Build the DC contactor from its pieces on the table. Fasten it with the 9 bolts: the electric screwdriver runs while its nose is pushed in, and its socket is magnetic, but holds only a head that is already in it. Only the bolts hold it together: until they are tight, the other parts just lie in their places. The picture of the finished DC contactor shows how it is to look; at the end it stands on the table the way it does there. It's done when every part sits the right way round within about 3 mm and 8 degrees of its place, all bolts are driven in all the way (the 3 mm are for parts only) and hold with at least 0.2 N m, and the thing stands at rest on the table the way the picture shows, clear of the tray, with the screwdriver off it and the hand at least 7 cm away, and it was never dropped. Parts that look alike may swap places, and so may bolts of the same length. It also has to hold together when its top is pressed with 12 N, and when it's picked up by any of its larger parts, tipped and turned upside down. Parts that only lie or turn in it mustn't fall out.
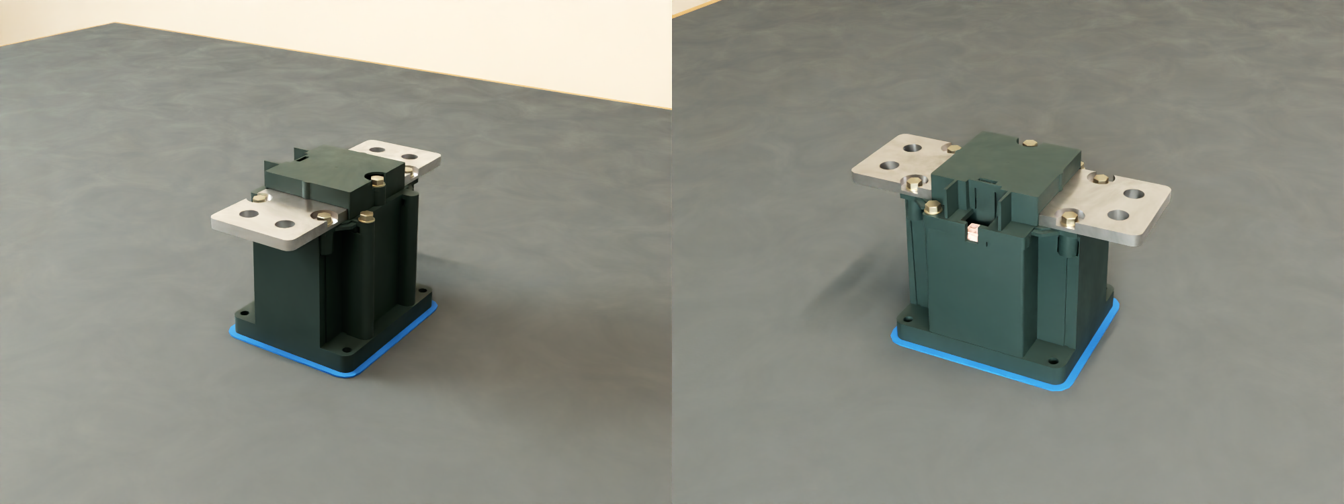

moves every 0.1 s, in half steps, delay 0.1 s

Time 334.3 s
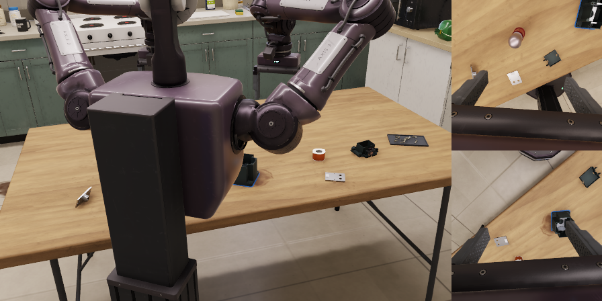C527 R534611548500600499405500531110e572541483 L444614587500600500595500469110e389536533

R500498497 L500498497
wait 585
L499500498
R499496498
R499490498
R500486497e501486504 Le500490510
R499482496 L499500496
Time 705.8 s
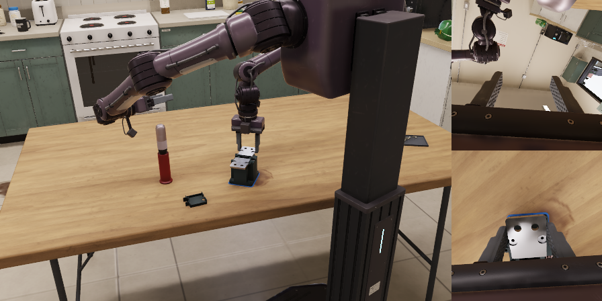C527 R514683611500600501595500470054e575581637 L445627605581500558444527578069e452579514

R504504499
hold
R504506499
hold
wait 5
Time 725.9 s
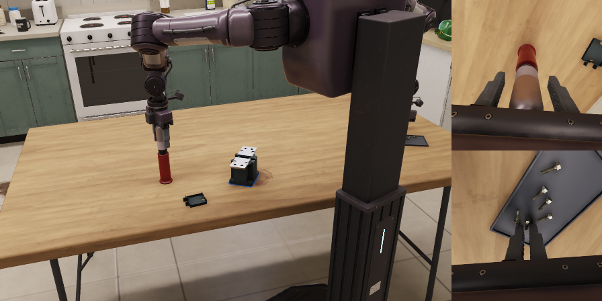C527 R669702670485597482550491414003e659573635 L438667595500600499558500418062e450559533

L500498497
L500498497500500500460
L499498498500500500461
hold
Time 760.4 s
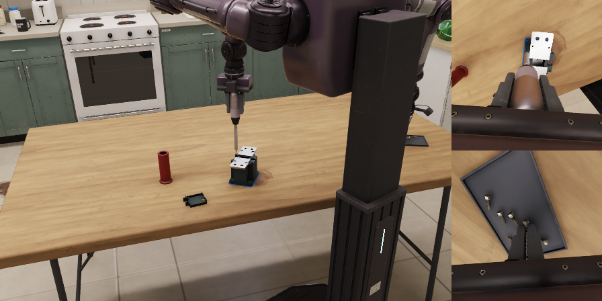C527 R675702668507599514452516414002e669563629 L503643606500600500596500471034e462537555

hold
L498500497
hold
hold
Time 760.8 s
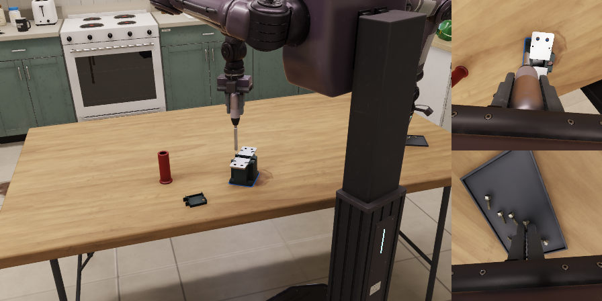C527 R675702668507599514452516414003e669563629 L503644606500600500596500471034e462538555

L500496497
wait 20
L499502496
L499508496
L499508496
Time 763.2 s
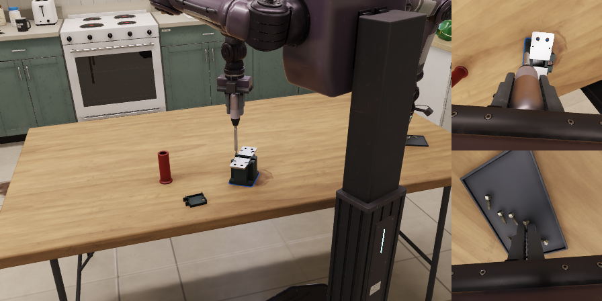C527 R675702668507599514452516414003e669563629 L503644606500600500596500471034e462538555

L500504497
L500502497
L500504497
hold
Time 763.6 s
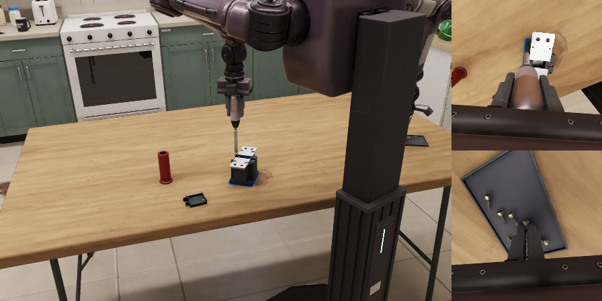C527 R675702668507599514452516414003e669563629 L503646606500600500596500471034e462539556

hold
L499502496502500499500
hold
hold
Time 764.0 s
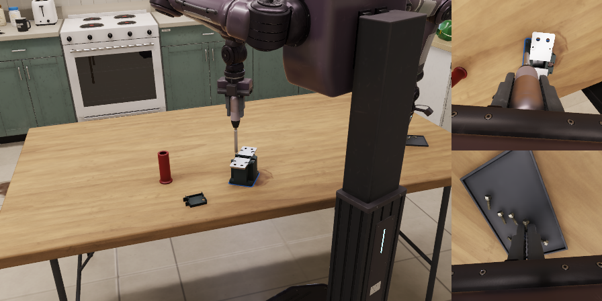C527 R675702668507599514452516414003e669563629 L503646606500600501596500471034e462539556

Le490542492
R499496498
R499490498 L498504497
R499482498500498500500
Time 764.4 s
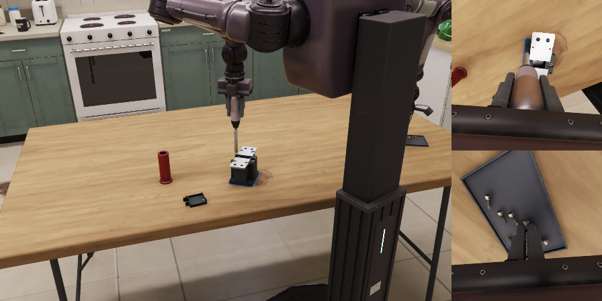C527 R674702668507599514452516414003e670563628 L503646606500600501596500471034e460544554

R498472497500496500500
R490464492500490503500 L500504497
R474460491497480507500
R456462487497466509500
